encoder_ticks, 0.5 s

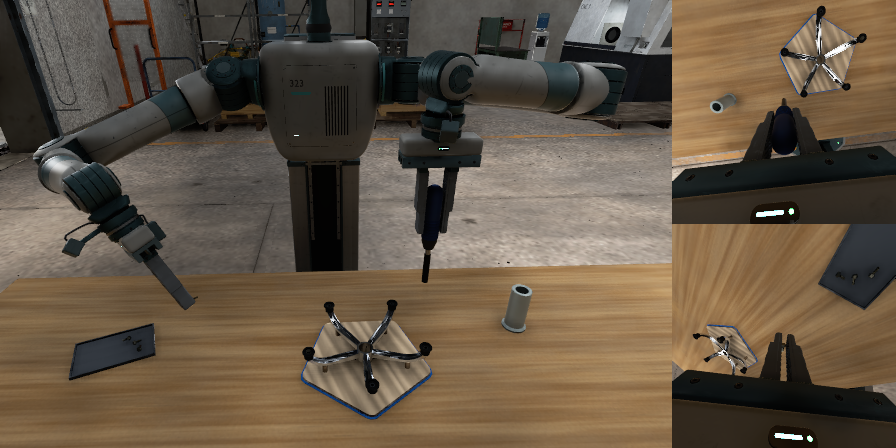R joints 50 59 -53 111 -91 75 93, 559 -264 107, 9 47 -88, -75 -55 -37, 8. L joints 93 44 -82 117 -84 98 -107, 532 204 246, 0 0 -100, 0 -100 0, 31. Torso joints 682. Camera 1173 22 586, -89 1 -46, 2 100 -1
2622,2723,1444,3308,1017,2899,3107,8,3103,2550,1112,3377,1090,3159,833,31,682

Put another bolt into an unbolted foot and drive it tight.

2558,2690,1466,3339,1054,2761,2676,0,3103,2550,1113,3377,1091,3159,833,15,683
